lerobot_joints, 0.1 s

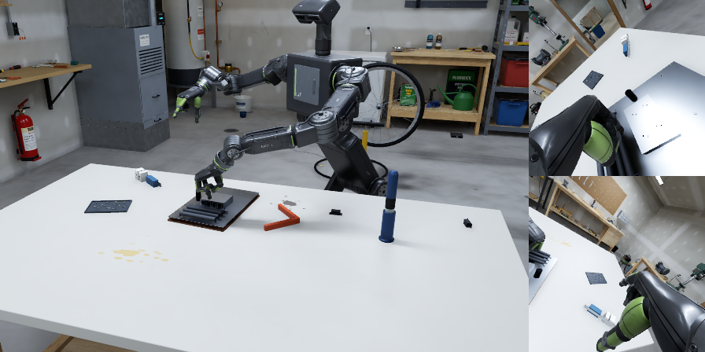R joints 44 62 -37 122 45 -61 37, 520 -240 1018, 33 9 -94, 91 24 34, 72, tips 15 -12 123, 15 106 123, 6 43 75, -10 40 66, -21 39 59. L joints 70 30 -85 64 94 -44 -28, 605 120 826, -1 -1 -100, -59 81 0, 0, tips 21 -44 80, 17 -48 124, 6 -43 75, -10 -40 66, -23 -39 60. Torso joints 424. Base. Camera 1254 1468 1476, -51 -78 -36, -84 54 0
{"right_j1.pos": 43.7, "right_j2.pos": 61.6, "right_j3.pos": -37.2, "right_j4.pos": 122.0, "right_j5.pos": 45.3, "right_j6.pos": -60.8, "right_j7.pos": 36.9, "right_grip.pos": 75, "right_thumb_x.pos": 15.1, "right_thumb_y.pos": -12.3, "right_thumb_z.pos": 122.9, "right_index_x.pos": 15.0, "right_index_y.pos": 105.7, "right_index_z.pos": 123.4, "right_middle_x.pos": 5.9, "right_middle_y.pos": 43.3, "right_middle_z.pos": 74.6, "right_ring_x.pos": -9.8, "right_ring_y.pos": 40.0, "right_ring_z.pos": 65.8, "right_little_x.pos": -21.3, "right_little_y.pos": 39.2, "right_little_z.pos": 59.4, "left_j1.pos": 70.2, "left_j2.pos": 30.2, "left_j3.pos": -85.0, "left_j4.pos": 64.2, "left_j5.pos": 93.7, "left_j6.pos": -44.1, "left_j7.pos": -28.1, "left_grip.pos": 0, "left_thumb_x.pos": 20.8, "left_thumb_y.pos": -44.4, "left_thumb_z.pos": 80.3, "left_index_x.pos": 17.2, "left_index_y.pos": -47.7, "left_index_z.pos": 124.5, "left_middle_x.pos": 6.5, "left_middle_y.pos": -43.1, "left_middle_z.pos": 74.7, "left_ring_x.pos": -10.0, "left_ring_y.pos": -40.4, "left_ring_z.pos": 66.2, "left_little_x.pos": -22.6, "left_little_y.pos": -38.7, "left_little_z.pos": 59.8, "t1.pos": 424.1, "forward.pos": 0.0, "left.pos": 0.0, "turn_left.pos": 0.0}

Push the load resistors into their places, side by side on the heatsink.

{"right_j1.pos": 43.7, "right_j2.pos": 61.6, "right_j3.pos": -37.2, "right_j4.pos": 122.0, "right_j5.pos": 45.3, "right_j6.pos": -60.8, "right_j7.pos": 37.0, "right_grip.pos": 75, "right_thumb_x.pos": 14.8, "right_thumb_y.pos": -12.5, "right_thumb_z.pos": 123.2, "right_index_x.pos": 15.0, "right_index_y.pos": 106.2, "right_index_z.pos": 123.5, "right_middle_x.pos": 5.9, "right_middle_y.pos": 43.2, "right_middle_z.pos": 74.5, "right_ring_x.pos": -9.9, "right_ring_y.pos": 40.3, "right_ring_z.pos": 65.8, "right_little_x.pos": -21.2, "right_little_y.pos": 39.1, "right_little_z.pos": 58.9, "left_j1.pos": 69.1, "left_j2.pos": 32.9, "left_j3.pos": -82.9, "left_j4.pos": 66.7, "left_j5.pos": 95.4, "left_j6.pos": -42.6, "left_j7.pos": -30.0, "left_grip.pos": 0, "left_thumb_x.pos": 20.8, "left_thumb_y.pos": -44.6, "left_thumb_z.pos": 80.4, "left_index_x.pos": 17.0, "left_index_y.pos": -48.3, "left_index_z.pos": 124.8, "left_middle_x.pos": 6.3, "left_middle_y.pos": -43.4, "left_middle_z.pos": 75.4, "left_ring_x.pos": -10.0, "left_ring_y.pos": -40.4, "left_ring_z.pos": 65.9, "left_little_x.pos": -22.6, "left_little_y.pos": -38.8, "left_little_z.pos": 59.8, "t1.pos": 424.1, "forward.pos": 0.0, "left.pos": -0.1, "turn_left.pos": 0.0}
